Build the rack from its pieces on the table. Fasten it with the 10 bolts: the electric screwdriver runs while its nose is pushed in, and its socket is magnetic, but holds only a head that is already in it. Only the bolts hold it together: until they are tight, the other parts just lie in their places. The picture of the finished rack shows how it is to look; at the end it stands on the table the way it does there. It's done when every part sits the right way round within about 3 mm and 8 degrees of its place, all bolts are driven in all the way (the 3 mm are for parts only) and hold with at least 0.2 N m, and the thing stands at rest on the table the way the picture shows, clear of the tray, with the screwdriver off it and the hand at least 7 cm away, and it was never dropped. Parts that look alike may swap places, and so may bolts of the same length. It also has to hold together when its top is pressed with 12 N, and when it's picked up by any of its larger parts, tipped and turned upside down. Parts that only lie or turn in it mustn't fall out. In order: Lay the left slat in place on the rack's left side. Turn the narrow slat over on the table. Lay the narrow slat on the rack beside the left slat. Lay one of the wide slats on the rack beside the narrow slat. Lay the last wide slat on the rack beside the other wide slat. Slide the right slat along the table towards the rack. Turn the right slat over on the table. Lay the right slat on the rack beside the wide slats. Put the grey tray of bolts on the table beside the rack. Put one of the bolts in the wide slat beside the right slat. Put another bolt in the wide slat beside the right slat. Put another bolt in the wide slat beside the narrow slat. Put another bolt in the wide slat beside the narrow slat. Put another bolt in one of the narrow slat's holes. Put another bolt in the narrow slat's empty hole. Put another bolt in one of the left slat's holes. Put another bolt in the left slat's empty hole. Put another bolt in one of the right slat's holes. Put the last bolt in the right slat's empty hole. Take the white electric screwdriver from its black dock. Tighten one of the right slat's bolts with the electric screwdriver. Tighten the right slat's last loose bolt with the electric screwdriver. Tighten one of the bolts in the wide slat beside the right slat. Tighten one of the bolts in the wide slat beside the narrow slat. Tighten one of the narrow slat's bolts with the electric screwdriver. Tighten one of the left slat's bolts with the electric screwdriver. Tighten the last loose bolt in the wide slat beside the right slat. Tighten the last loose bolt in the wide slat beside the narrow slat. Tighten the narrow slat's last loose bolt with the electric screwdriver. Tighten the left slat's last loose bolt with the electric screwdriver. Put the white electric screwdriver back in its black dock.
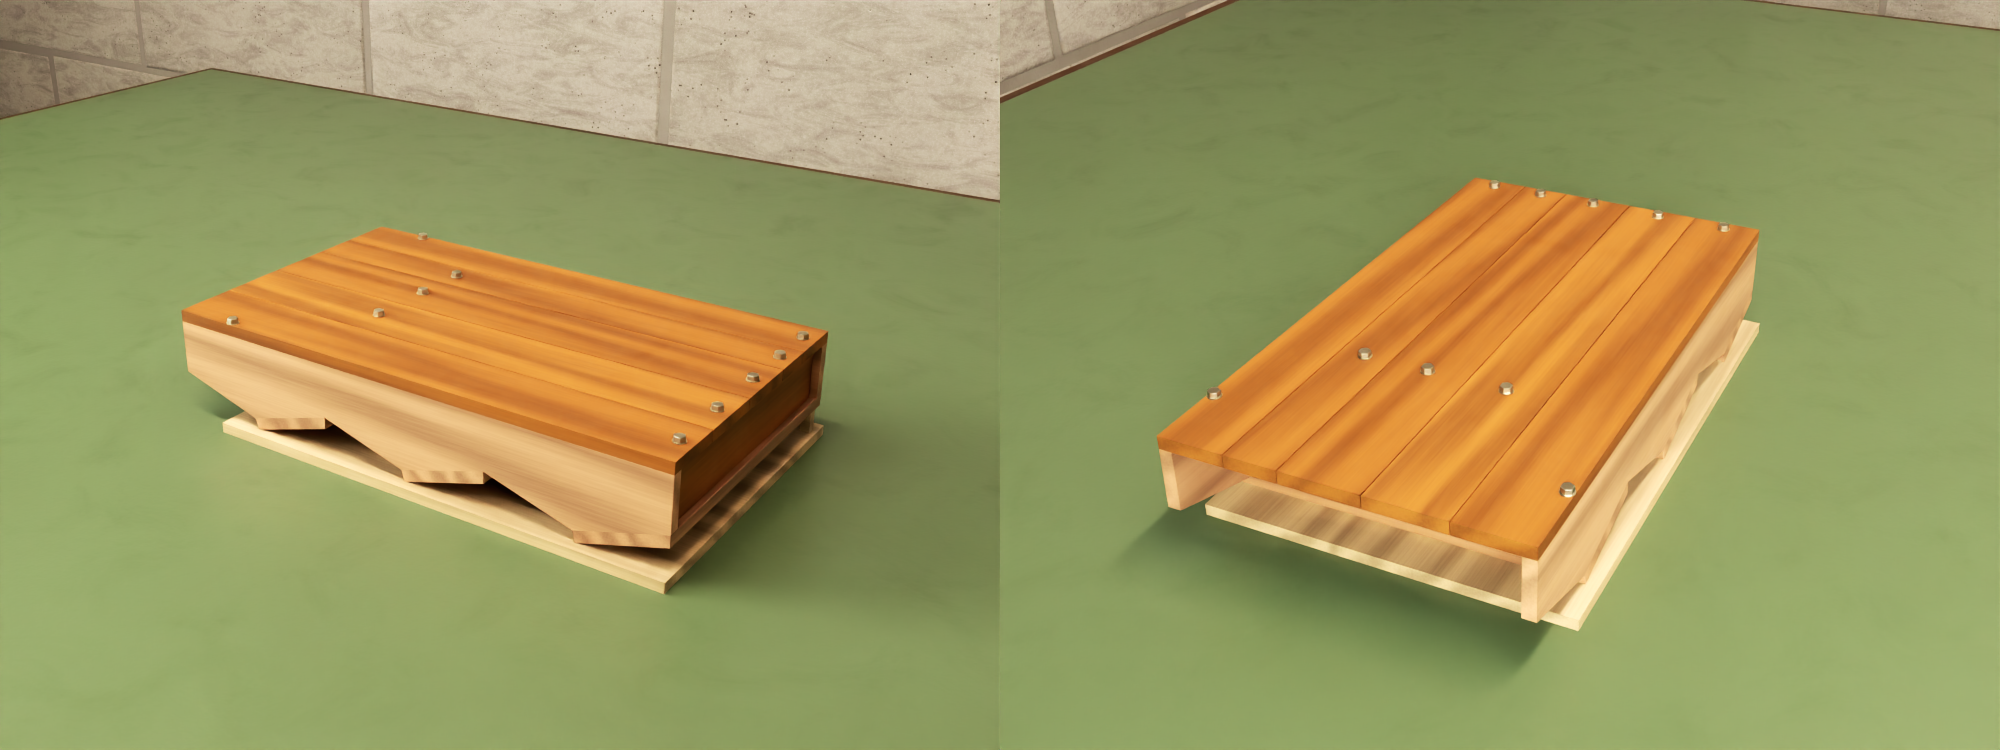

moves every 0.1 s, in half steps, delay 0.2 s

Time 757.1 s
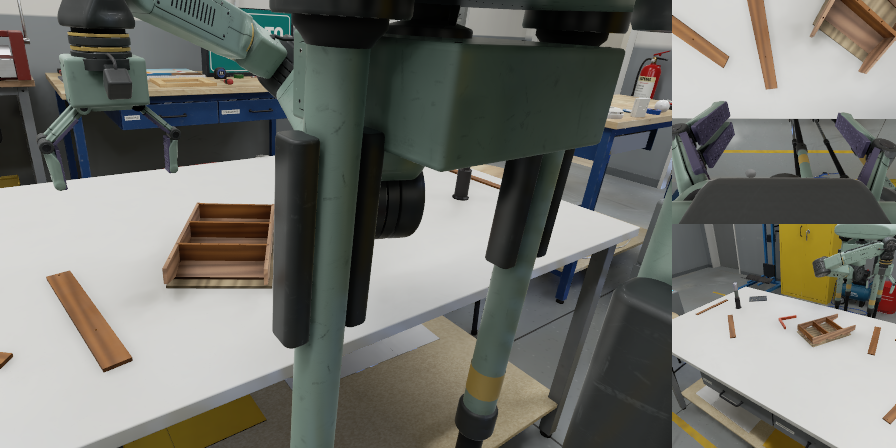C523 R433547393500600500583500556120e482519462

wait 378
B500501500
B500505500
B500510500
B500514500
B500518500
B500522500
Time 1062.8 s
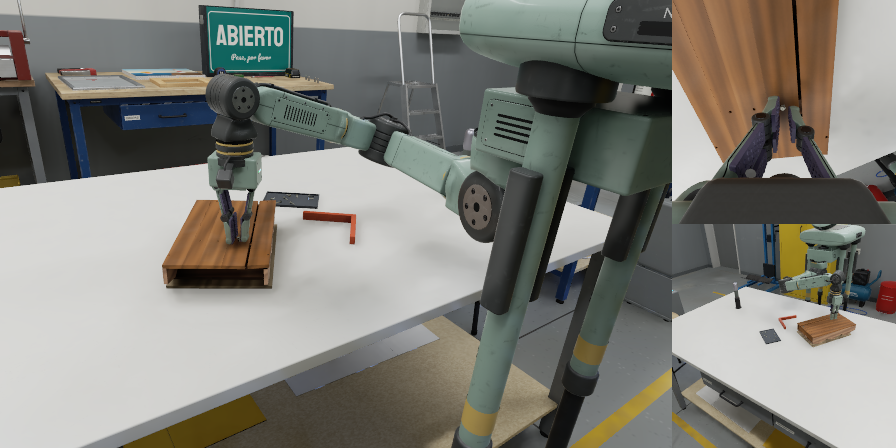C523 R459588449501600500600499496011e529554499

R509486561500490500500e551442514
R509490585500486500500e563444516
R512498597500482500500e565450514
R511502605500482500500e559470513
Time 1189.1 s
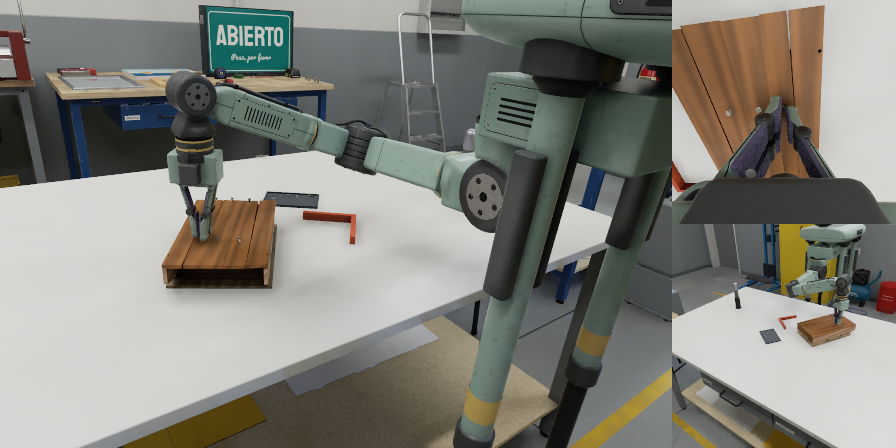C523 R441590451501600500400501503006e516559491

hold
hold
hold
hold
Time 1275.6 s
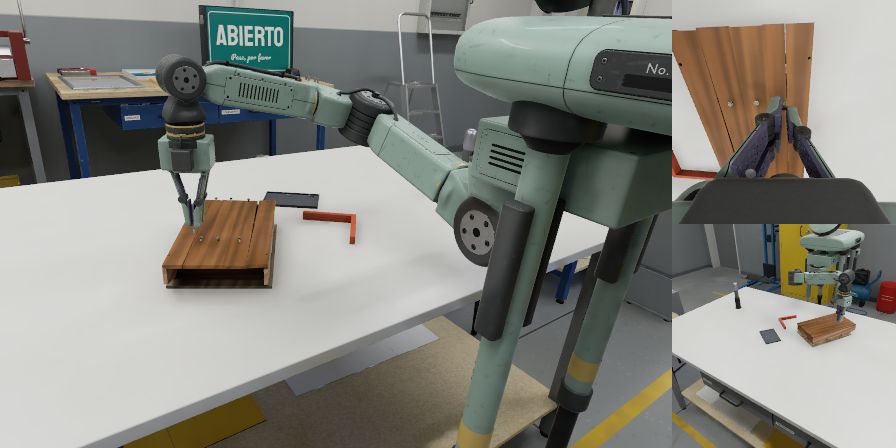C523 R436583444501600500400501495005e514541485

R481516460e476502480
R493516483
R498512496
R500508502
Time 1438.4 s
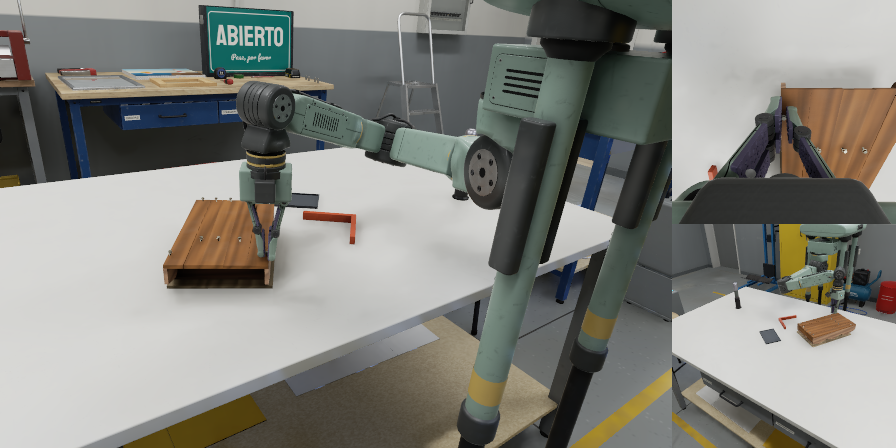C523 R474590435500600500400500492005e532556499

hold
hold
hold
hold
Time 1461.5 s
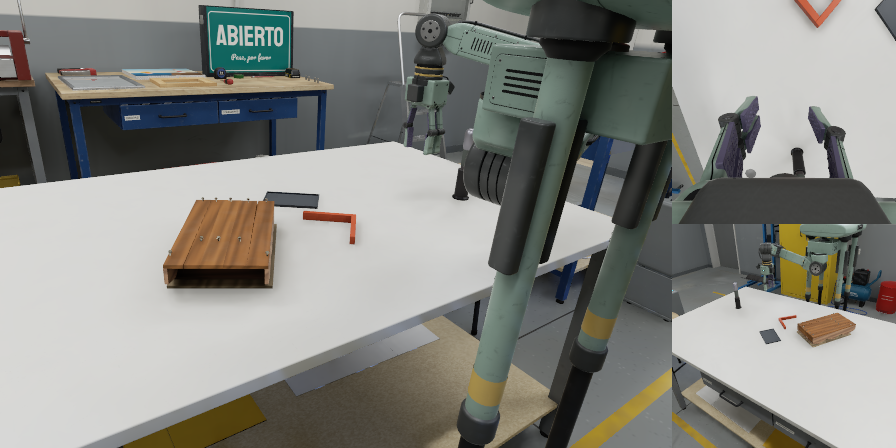C523 R556560527500600499442501582062e630518478

R569484578502526498500e496494500
R569484580502526498500
R567482580502524500500e485494511
R569484580500526500500
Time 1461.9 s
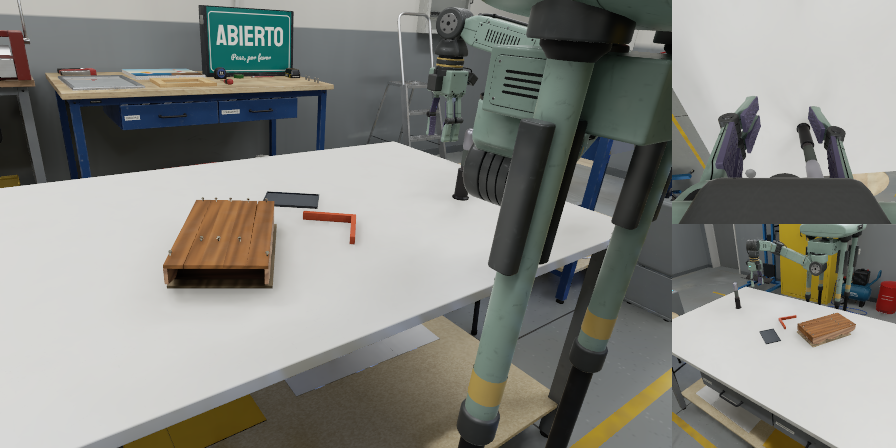C523 R571556543500600500459500591062e629516478

R569484580502526498500e476494522
R569486580502524498500
R567490578502524498500
R562506572502526498500e463504531
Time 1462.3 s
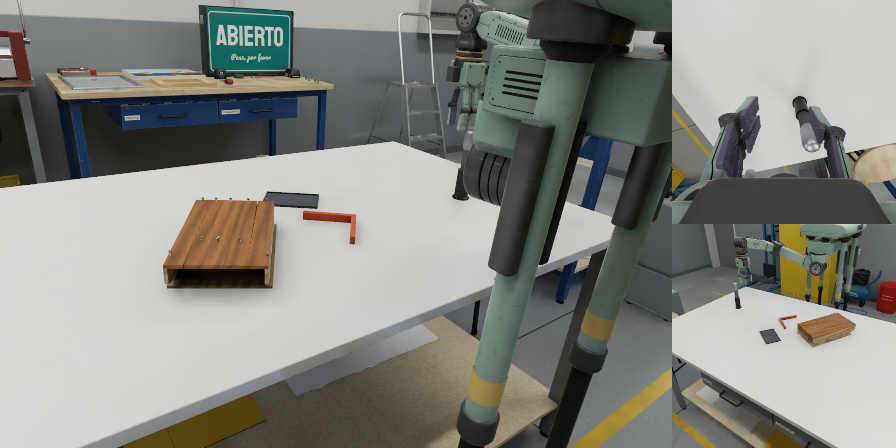C523 R586552560500600499476501597062e624515482

R547522558502522498500
R527536536502512498500
R510550519
R501556508
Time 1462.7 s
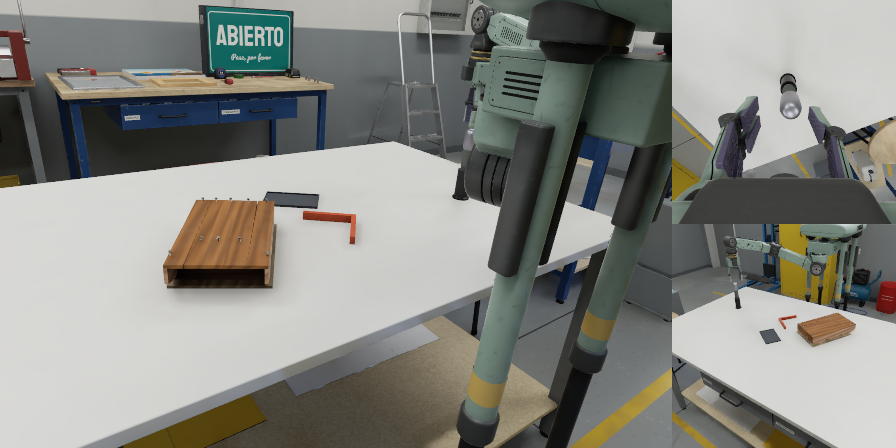C523 R597556572500600499491501600062e618518488

R500552502e514520497
R498544500
R498538500
R498532502
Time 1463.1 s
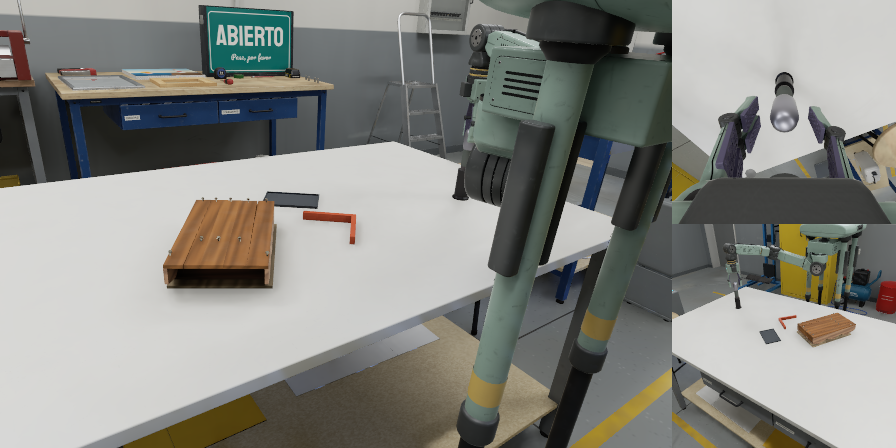C523 R597566573501600500491500600062e621522488

R500524502
R500512500
R500504500
hold
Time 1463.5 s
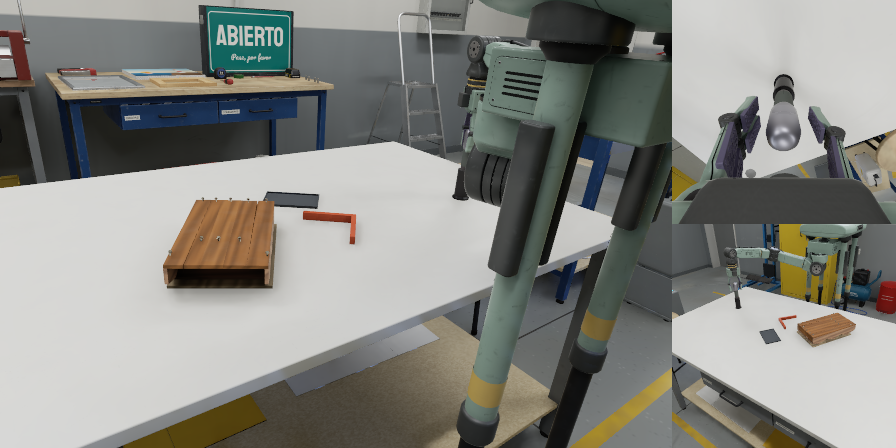C523 R597571573500600500491500600062e622525488

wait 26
R500500500500500500460
R500500500500500500460
R500500500500500500460
R500500500500500500460
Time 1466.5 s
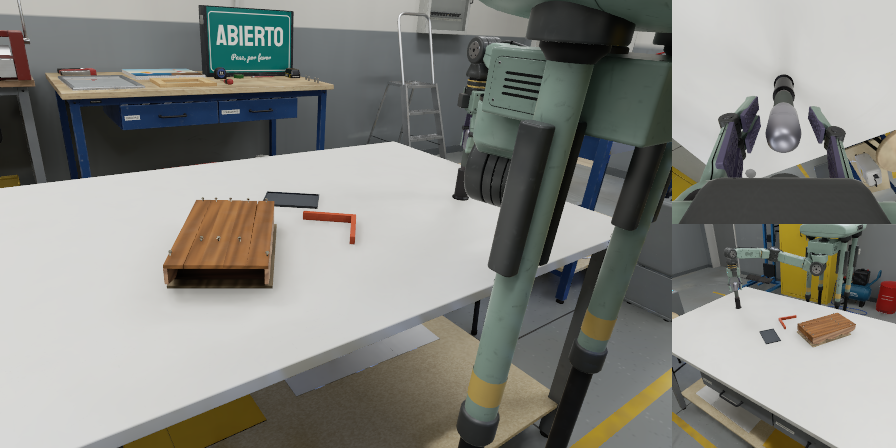C523 R597572573500600500491500600061e622525488

R500500500500500500467
hold
hold
hold
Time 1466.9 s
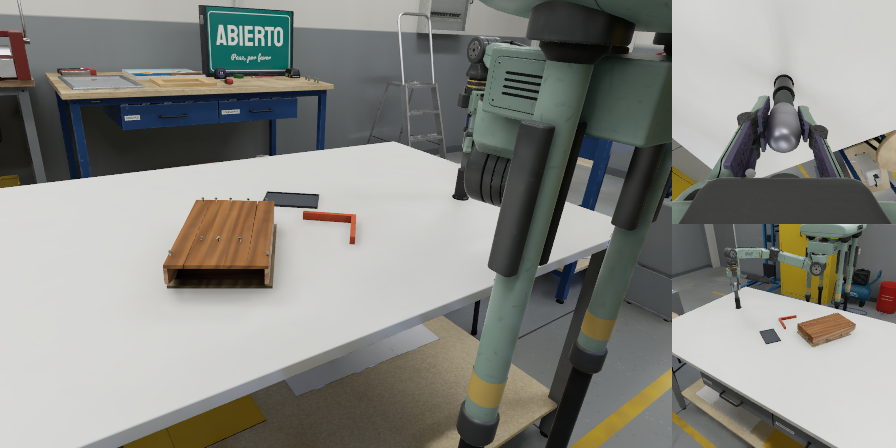C523 R597572573500600500491500600033e622525488

hold
hold
hold
hold
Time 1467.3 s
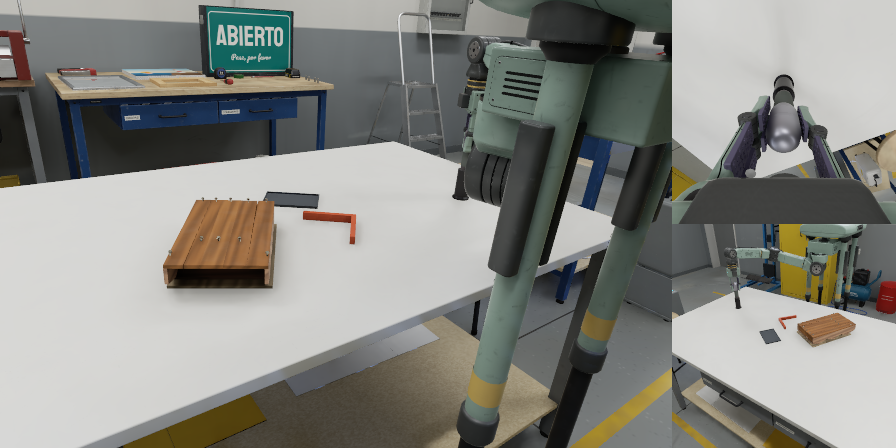C523 R597571573500600500491500600033e622525488

hold
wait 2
Re498580518
hold
hold
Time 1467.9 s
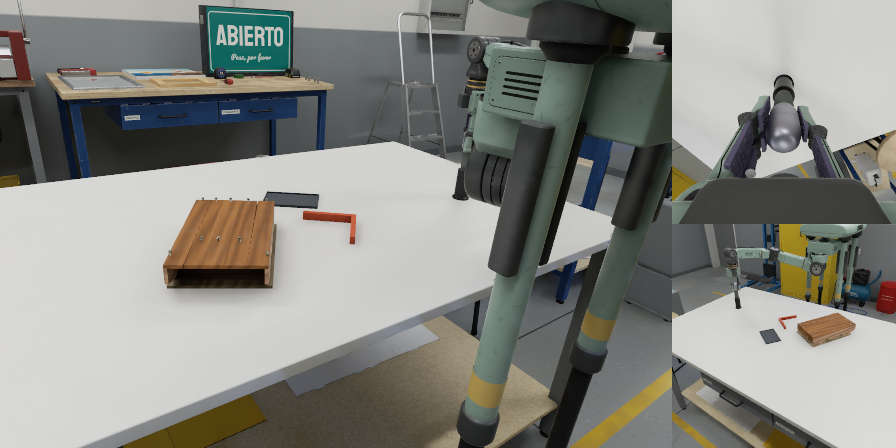C523 R597571573501600500490500600033e622531489

hold
hold
hold
hold
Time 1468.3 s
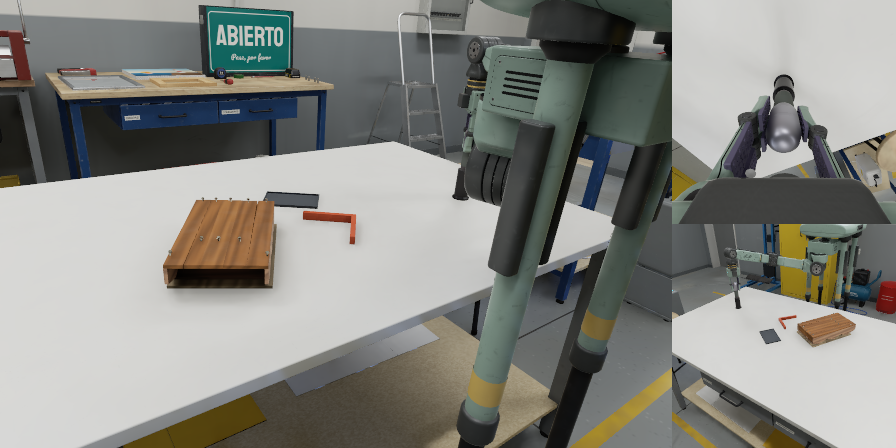C523 R597571573500600500491500600033e621535490

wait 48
R500496500
R500488500
R500474500e496472498
R500460498e494454495
R500446498e490444495
R502434500e486444499
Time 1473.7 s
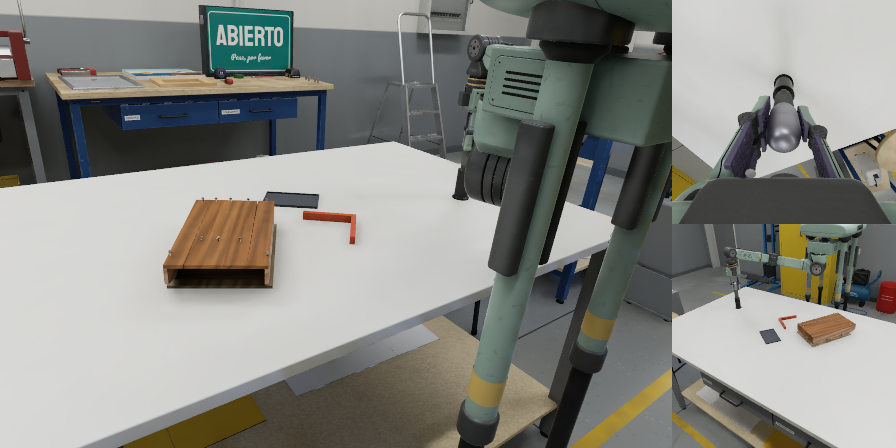C523 R597568573500600500491500600033e621530490

R500426500
R500426500
R496432498
R491446493
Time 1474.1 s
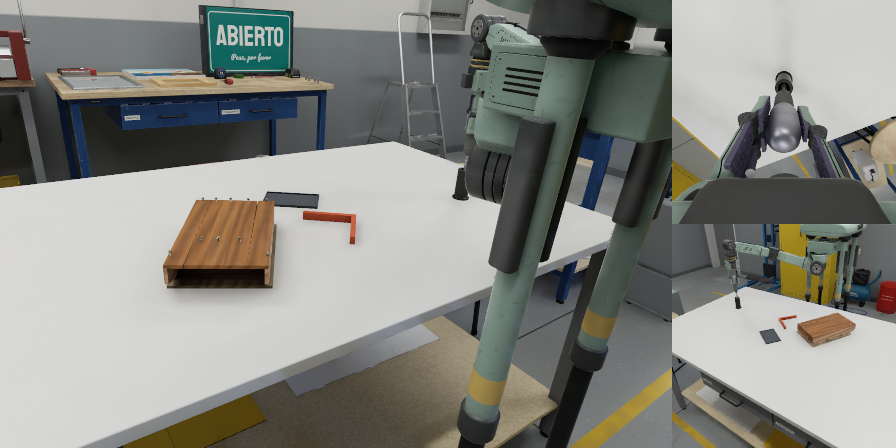C523 R597555573500600500491500600033e617521490

R482462480e499476490
R462474457
R447482437
R434490426e537480465
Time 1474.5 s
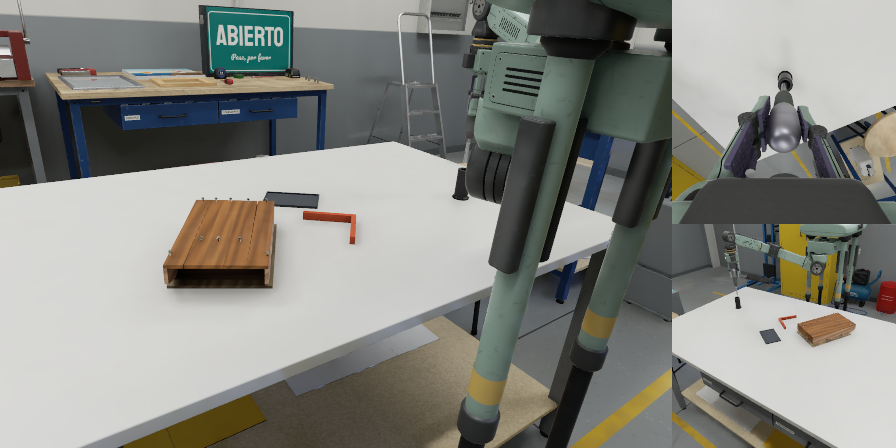C523 R594545570501600500491500600033e617516488

R430498424e531472465
R429500421
R427498419e518490477
R429498421
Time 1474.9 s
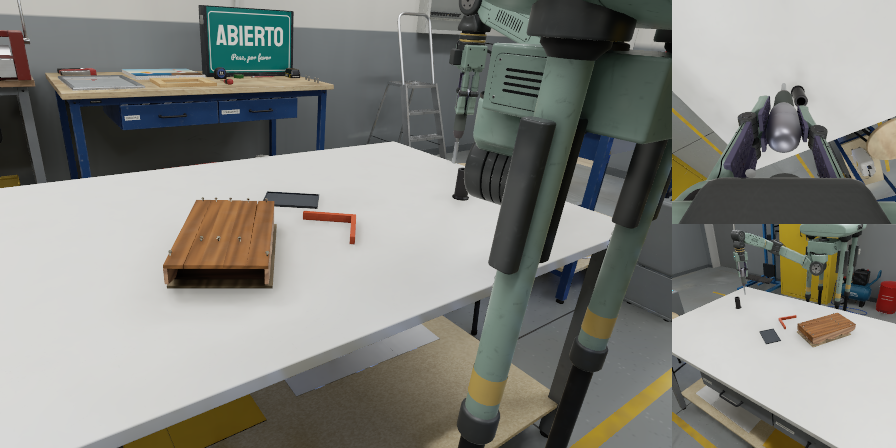C523 R580544555501600501491499600033e624512481

R428498423e505490488
R428500423
R427502421e498488496
R426502423
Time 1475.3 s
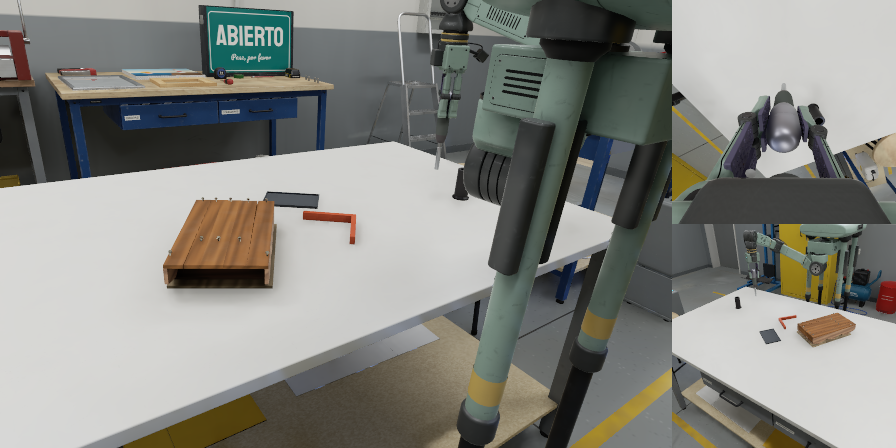C523 R563544537501600501491499600033e626510478

R426502423e488486503
R426502425e483496513
R428502425
R430500424
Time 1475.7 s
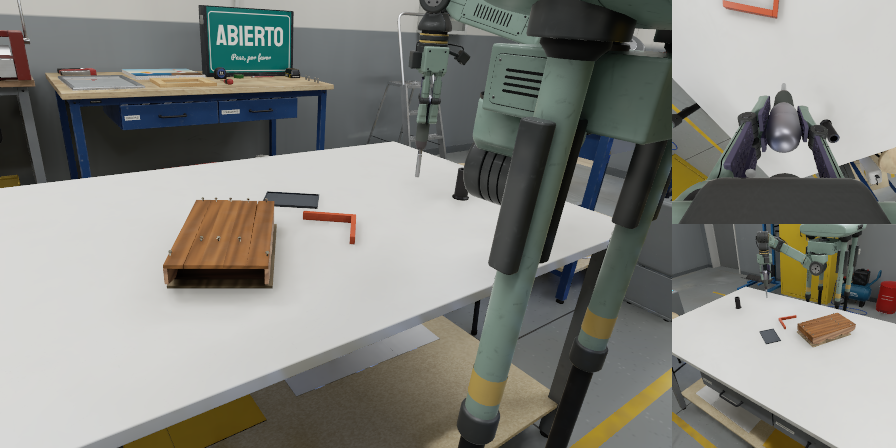C523 R550544523501600501491499600033e624508479

R431500420e473478512
R429498420
R427500419
R427502421e451502534
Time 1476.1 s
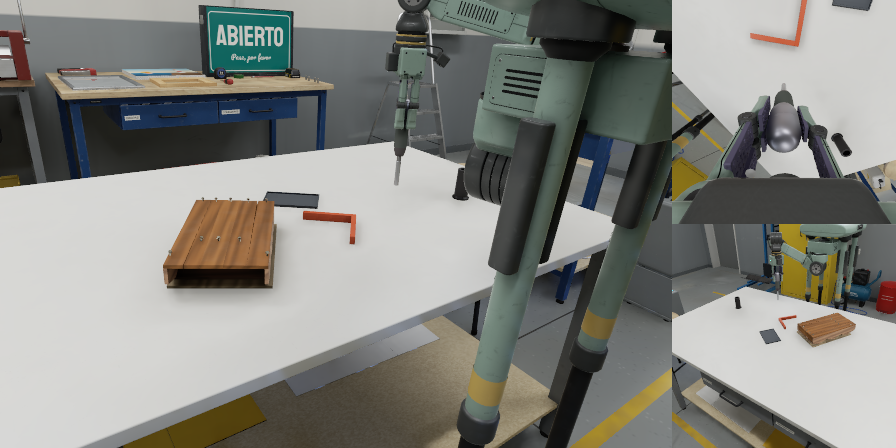C523 R536545506501600501491500600033e618504482

R429502421
R427502419e432508542
R427500419e424500540
R425500421e416500537
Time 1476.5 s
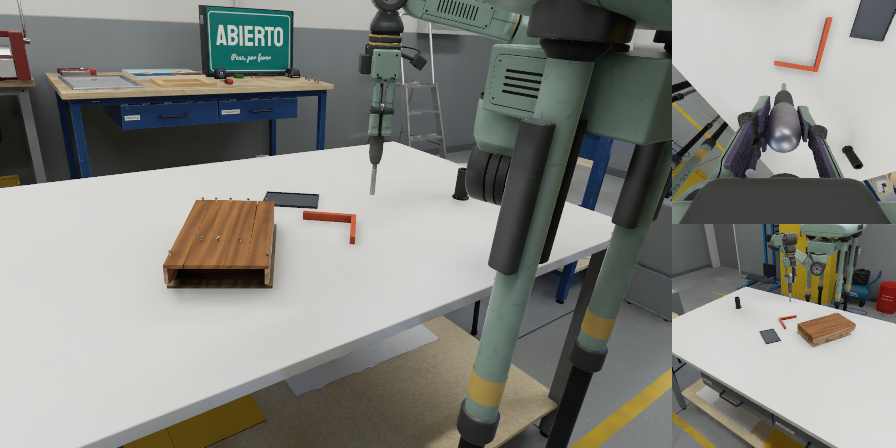C523 R520546490501600500491500600033e606504489

R425500421e404508540
R427500419
R431500422e404496520
R433500422e398504517
